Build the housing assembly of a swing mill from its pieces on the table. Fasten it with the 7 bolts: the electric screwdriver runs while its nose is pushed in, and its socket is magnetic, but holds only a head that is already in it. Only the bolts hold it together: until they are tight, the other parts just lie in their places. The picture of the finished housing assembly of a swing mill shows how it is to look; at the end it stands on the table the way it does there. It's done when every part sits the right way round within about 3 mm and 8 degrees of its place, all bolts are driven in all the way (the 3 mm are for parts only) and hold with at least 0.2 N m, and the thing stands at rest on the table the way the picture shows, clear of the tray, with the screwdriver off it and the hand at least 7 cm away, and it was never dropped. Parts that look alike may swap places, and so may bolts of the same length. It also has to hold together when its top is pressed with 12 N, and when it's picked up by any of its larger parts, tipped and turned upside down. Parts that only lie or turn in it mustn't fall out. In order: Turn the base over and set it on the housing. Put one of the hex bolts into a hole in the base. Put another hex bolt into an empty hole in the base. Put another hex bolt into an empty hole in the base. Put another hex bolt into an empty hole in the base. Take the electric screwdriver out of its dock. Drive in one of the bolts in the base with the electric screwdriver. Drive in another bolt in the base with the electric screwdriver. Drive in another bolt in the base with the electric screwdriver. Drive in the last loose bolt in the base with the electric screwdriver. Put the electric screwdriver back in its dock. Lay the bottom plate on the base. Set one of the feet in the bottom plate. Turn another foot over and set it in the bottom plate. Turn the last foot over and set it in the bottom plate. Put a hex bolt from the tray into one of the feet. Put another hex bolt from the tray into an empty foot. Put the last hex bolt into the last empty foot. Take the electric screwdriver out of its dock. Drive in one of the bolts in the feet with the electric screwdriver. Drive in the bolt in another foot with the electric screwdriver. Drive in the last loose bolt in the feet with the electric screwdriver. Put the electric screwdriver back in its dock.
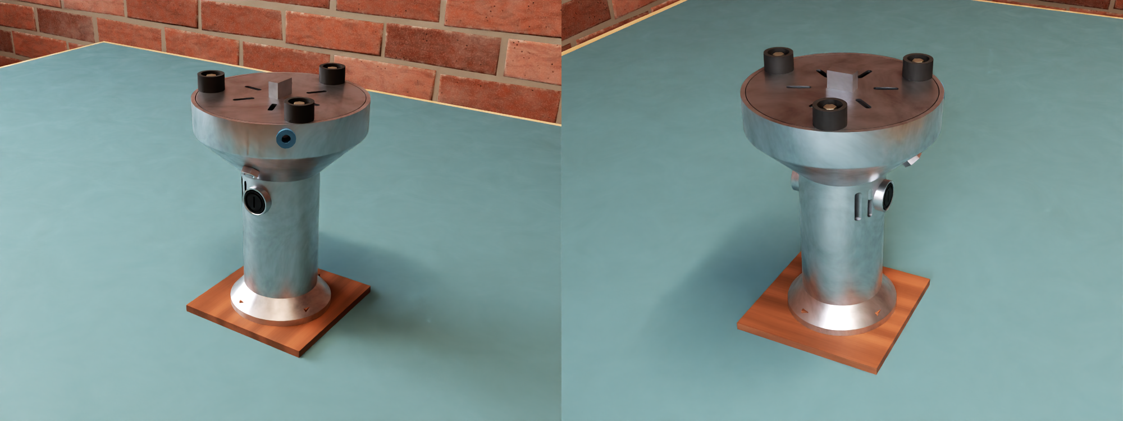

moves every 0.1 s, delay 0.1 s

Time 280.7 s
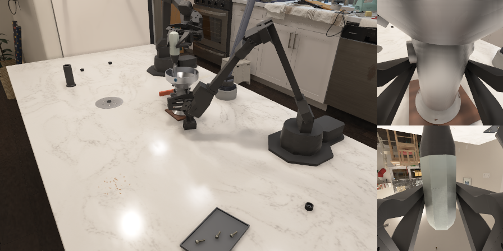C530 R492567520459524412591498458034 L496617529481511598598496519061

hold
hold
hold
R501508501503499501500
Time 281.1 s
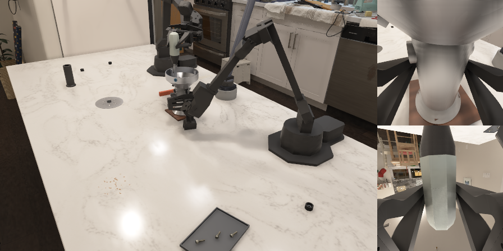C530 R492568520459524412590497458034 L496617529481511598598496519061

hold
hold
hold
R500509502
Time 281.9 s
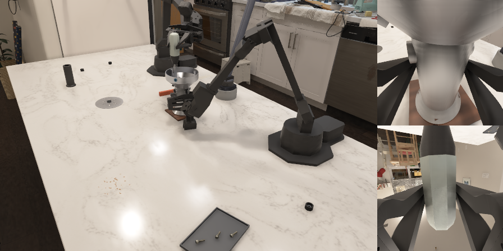C530 R493568520460524412591498458034 L496617529481511598598496519061

hold
R500509502
hold
hold
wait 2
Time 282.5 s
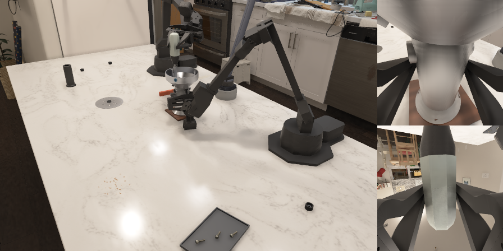C530 R493568520460524411591498458034 L496617529481511598598496519061

hold
R499510502
hold
hold
hold
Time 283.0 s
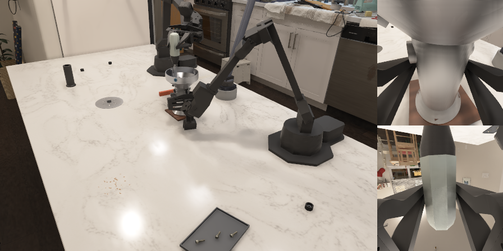C530 R493568520460523411591498458034 L496617529481511598598496519061

hold
hold
hold
hold
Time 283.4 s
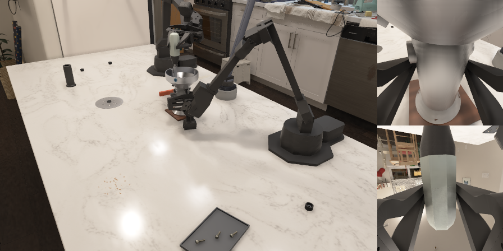C530 R493568520460523411591498458034 L496617529481511598598496519061

hold
hold
R499511502
hold
hold
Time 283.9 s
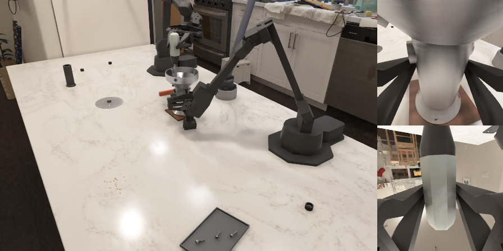C530 R493568520460523411591498458034 L496617529481511598598496519061

hold
R500511502
hold
hold
hold
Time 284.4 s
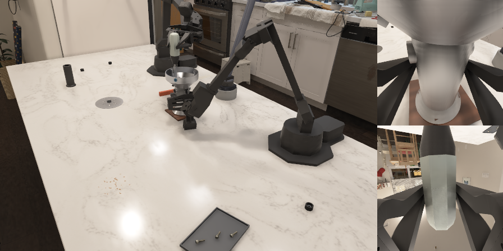C530 R493568520460523411591498458034 L496617529481511598598496519061

hold
hold
hold
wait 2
R499511502503500500500
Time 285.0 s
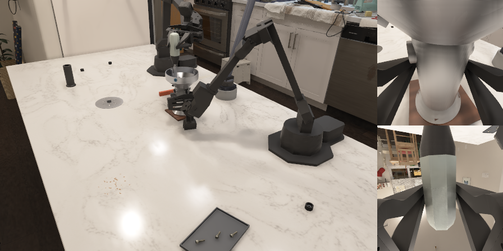C530 R493568520460523411591498458034 L496617529481510598598496519061

hold
hold
hold
hold
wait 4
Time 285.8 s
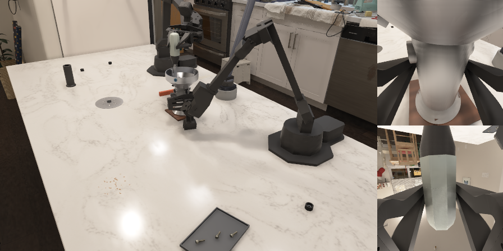C530 R493568520460523411591498458034 L496617529481510598598496519061

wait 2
R499510502
R498493504499500499500
R496469507495500498500
R495459508493500498500
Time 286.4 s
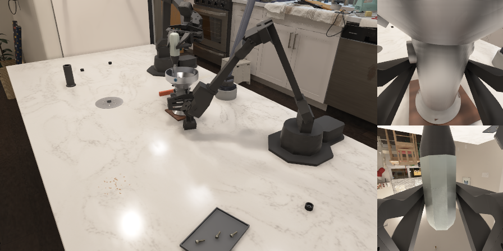C530 R493567521460523411591497458034 L496617529481510598598496519061

R495459507
R496458506
R496456507
R496456506
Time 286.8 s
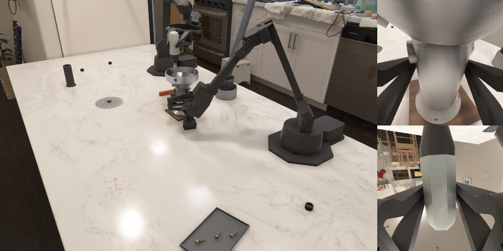C530 R492567521460524411591496458034 L496617529481510598598496519061

R496457507
R497457506
R498454507
R500449511492501498500
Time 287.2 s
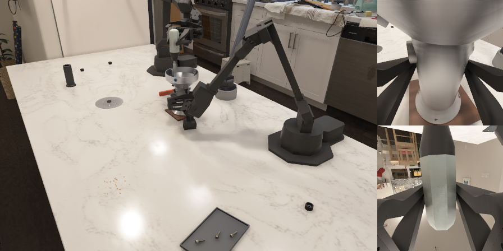C530 R493564521460523411591498459034 L496617529481510598598496519061

R504446516491501498500
R508452523491501499500
R510463527491501499500
R508472526
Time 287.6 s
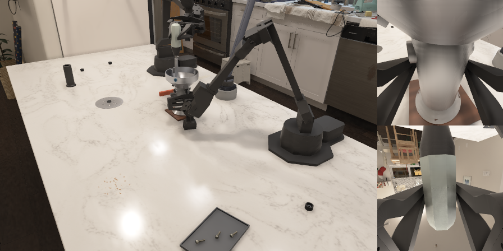C530 R495559524459521411590498457034 L496617529481510598598496519061

R504479521493501500500
hold
R498476511
hold
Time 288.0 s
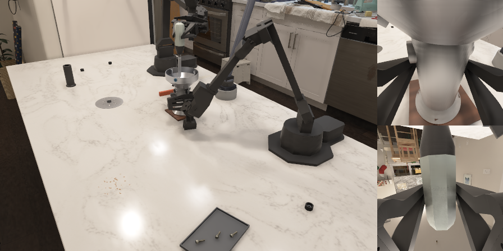C530 R497560527458520411590498457034 L496617529481510598598496519061

hold
hold
R496473508
hold
R496473508495500498500
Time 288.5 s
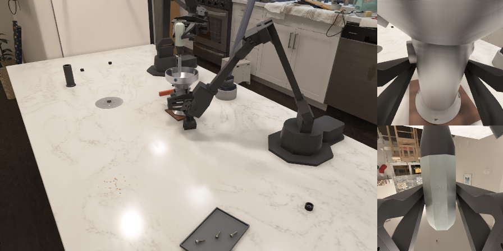C530 R497560527458520411590498457034 L496617529481510598598496519061

hold
hold
hold
hold
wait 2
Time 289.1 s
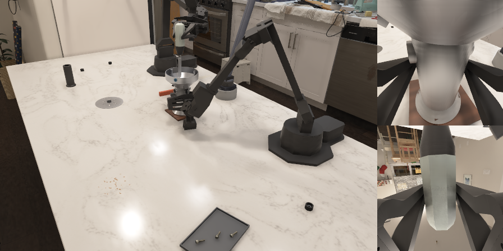C530 R497561527458520412590498457034 L496617529481510598598496519061

hold
hold
hold
hold
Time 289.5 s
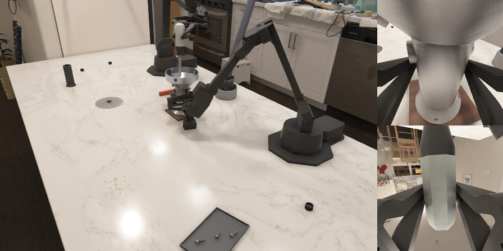C530 R497561527458520412590498457034 L496617529481510598598496519061

hold
hold
hold
hold
hold
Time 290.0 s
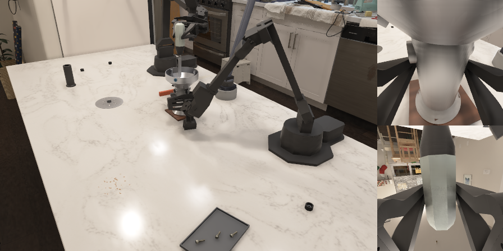C530 R497561527458520412590498457034 L496617529481510598598496519061

hold
hold
hold
hold
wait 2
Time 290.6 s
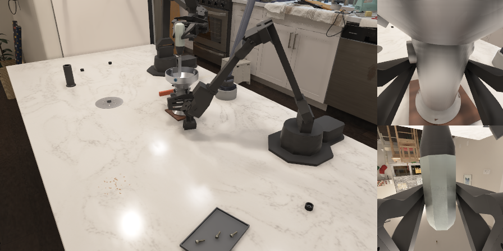C530 R497561527458520412590498457034 L496617529481510598598496519061

hold
hold
hold
hold
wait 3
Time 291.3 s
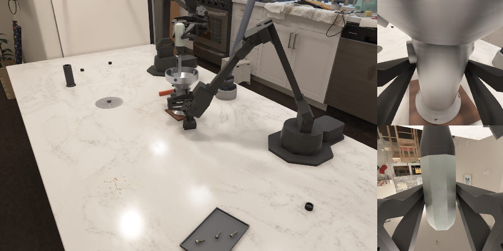C530 R497561527458520412590498457034 L496617529481510598598496519061

hold
hold
hold
hold
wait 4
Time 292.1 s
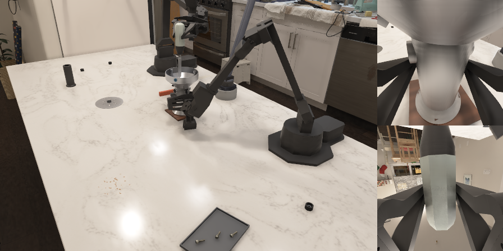C530 R497561527458520412590498457034 L496617529481510598598496519061

hold
hold
hold
hold
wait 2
